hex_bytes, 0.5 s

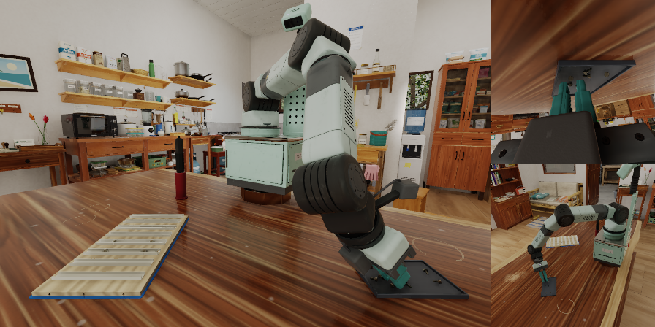R 251 241 336, 63 74 23, -35 0 94, 11. Camera 270, 0 16 99, 100 -1 0

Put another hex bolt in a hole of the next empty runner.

8237F583A800800800E0E
